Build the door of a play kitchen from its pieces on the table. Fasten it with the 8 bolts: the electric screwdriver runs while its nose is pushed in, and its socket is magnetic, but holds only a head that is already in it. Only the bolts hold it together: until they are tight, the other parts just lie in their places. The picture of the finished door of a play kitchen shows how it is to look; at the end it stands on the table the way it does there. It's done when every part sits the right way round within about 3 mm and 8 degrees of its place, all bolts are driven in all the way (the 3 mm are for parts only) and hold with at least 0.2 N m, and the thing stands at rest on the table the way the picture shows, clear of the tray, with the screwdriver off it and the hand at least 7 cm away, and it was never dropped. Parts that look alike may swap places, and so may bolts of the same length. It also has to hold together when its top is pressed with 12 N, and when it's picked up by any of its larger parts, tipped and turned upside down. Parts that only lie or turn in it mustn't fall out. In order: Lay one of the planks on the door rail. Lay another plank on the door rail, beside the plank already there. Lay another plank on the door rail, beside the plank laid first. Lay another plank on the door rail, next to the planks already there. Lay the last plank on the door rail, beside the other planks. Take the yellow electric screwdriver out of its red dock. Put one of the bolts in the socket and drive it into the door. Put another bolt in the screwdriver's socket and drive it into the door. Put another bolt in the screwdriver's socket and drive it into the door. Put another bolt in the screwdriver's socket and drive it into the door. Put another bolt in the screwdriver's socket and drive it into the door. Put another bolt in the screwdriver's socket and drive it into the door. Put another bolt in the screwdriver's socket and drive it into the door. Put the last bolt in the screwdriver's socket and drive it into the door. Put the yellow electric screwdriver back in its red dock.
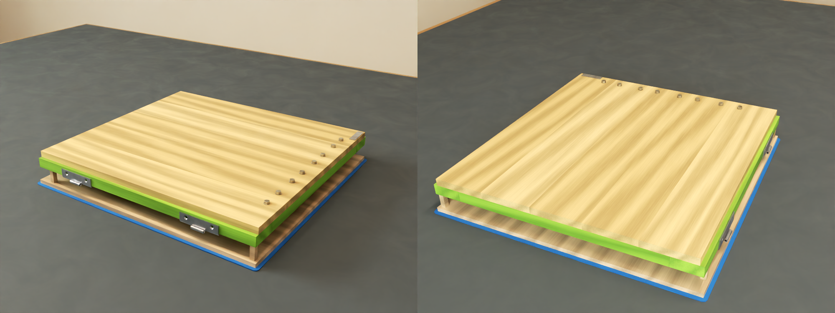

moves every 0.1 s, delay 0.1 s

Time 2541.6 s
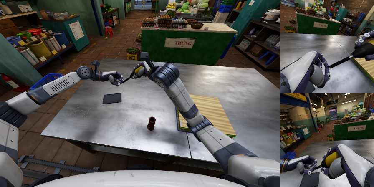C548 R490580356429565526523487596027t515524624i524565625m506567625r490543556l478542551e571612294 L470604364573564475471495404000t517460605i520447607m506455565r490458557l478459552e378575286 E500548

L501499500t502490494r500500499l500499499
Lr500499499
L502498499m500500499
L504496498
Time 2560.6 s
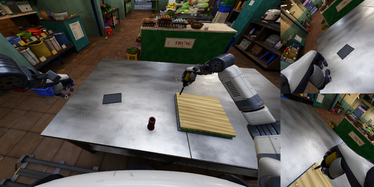C548 R574604368492600499475499597027t516524624i525565625m506567625r490543556l478542551e618591278 L416585324500600500499500400003t517466606i518440607m507456575r490460566l478460559e358553241 E500548

hold
hold
hold
hold
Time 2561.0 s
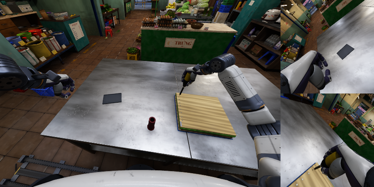C548 R574604368492600499475499597027t516524624i525565625m506567625r490543556l478542551e618591278 L416585324500600500499500400003t517466606i518440607m507456575r490460566l478460559e358553241 E500548

hold
R499499499
R498499497501500500500
R497500496
R497499496
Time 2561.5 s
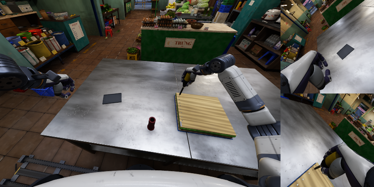C548 R574604367492600500475498597027t516524624i525565625m506567625r490543556l478542551e618591278 L416585324500600500499500400003t517466606i518440607m507456575r490460566l478460559e358553241 E500548

R497499497
R498501497501500499500
R499502498
R500502499
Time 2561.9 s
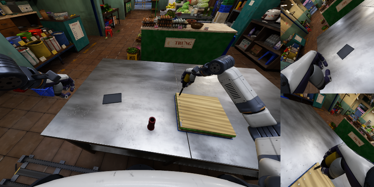C548 R573605366493600501475497597027t516524624i525565625m506567625r490543556l478542551e619592276 L416585324500600500499500400003t517466606i518440607m507456575r490460566l478460559e358553241 E500548

R500502499
R500503499 L500500500
R499503500
R499503500t502529490
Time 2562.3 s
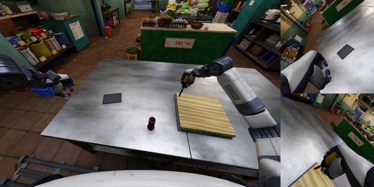C548 R573606366493600501475497597027t516524624i525565625m506567625r490543556l478542551e619592276 L416585324500600500499500400003t517466606i518440607m507456575r490460566l478460559e358553241 E500548

R500499500
hold
hold
hold
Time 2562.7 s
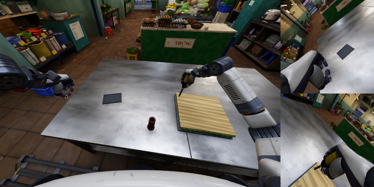C548 R573606366493600501475498597027t516524624i525565625m506567625r490543556l478542551e619592276 L416585324500600500499500400003t517466606i518440607m507456575r490460566l478460559e358553241 E500548

hold
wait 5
R500499501t501529490
R500499505
R501500504
